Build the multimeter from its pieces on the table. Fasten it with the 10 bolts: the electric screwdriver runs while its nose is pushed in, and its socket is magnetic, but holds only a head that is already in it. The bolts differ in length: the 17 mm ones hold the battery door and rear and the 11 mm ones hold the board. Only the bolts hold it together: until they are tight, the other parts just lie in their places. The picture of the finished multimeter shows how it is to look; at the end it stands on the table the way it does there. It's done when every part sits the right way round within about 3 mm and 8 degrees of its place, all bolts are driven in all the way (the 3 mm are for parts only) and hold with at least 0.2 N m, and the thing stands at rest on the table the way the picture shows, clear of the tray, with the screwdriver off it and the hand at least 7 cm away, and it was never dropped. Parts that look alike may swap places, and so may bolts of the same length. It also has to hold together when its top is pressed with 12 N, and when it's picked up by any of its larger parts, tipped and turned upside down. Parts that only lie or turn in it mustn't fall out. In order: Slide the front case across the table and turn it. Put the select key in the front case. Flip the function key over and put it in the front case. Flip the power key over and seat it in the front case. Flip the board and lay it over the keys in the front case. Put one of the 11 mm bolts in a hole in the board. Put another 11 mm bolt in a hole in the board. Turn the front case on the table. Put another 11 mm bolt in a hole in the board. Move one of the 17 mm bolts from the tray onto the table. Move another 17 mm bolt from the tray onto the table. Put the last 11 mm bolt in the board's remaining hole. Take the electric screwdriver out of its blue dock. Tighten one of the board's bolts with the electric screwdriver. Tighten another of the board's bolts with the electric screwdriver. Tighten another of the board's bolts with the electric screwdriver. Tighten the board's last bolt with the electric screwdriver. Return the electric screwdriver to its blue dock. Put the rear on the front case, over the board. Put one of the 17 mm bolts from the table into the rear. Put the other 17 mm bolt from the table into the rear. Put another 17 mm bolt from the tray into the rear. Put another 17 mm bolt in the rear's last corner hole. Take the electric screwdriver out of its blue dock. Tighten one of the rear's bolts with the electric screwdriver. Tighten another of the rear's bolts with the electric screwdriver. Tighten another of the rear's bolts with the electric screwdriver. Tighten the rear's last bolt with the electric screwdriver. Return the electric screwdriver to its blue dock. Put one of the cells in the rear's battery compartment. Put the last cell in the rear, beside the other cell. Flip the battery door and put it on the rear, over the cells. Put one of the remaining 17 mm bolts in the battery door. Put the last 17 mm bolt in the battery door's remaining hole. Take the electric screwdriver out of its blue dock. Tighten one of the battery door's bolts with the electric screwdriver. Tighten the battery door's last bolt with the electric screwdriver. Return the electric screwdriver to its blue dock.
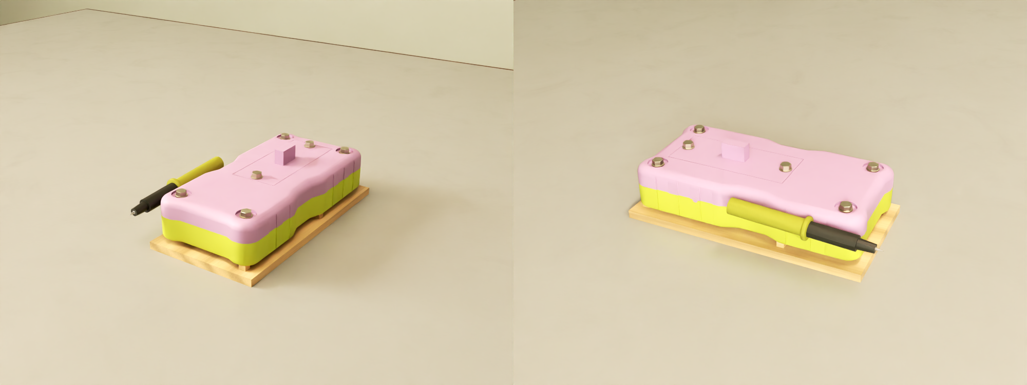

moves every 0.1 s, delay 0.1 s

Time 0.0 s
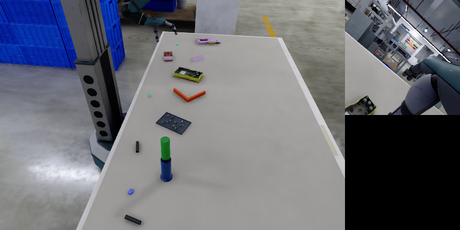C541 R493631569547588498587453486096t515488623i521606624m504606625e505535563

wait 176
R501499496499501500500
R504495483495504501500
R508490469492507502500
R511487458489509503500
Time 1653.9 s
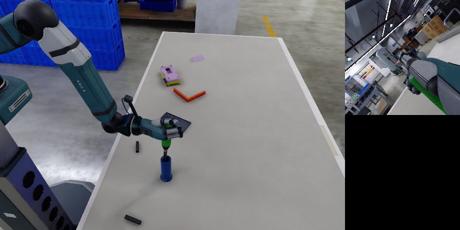C541 R507627392591499541541500409000t566595580i522549580m505549580e412550405

R500469501
R500486500i500499494m500499494
R500498500500500501500i500499494
Rm500499494
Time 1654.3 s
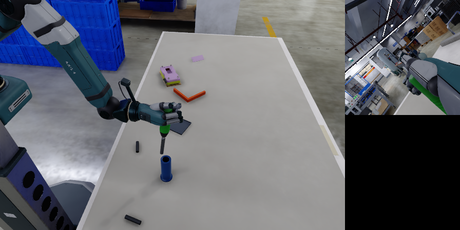C541 R507614392591500541541500409000t566595580i522548580m505548579e406540406

Ri500499494
hold
Rm500499494
Ri500499494
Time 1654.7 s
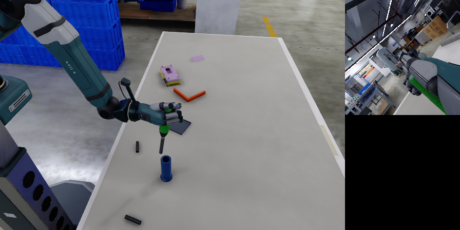C541 R507614392591500541541500409000t566595580i522548580m505547578e406540406

hold
Rm500500494
Ri501499494
hold
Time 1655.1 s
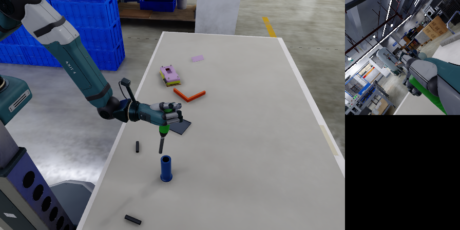C541 R507614392591500541541500409000t566595580i522547579m505546578e406540406

hold
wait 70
R499499508499499501500
R496499523499496500500
R493499537499494500500
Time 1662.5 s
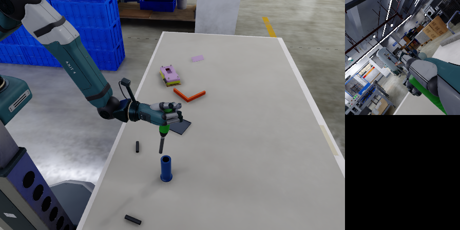C541 R507614393591500542542500409000t567595580i522547579m505546578e406540407

R491499546498492500500
R490499551497491500500
R490499553498491500500
R491499553498491499500
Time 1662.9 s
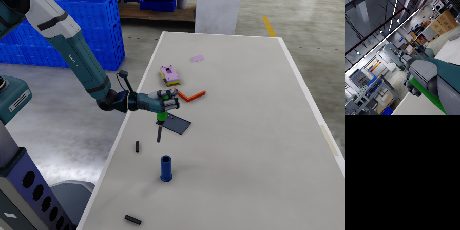C541 R504614411586501550550497414000t567595580i522547579m505546578e405538414

R491499554498490499500
R491499554498490499500
R491499554498490500500
R491500554497490500500
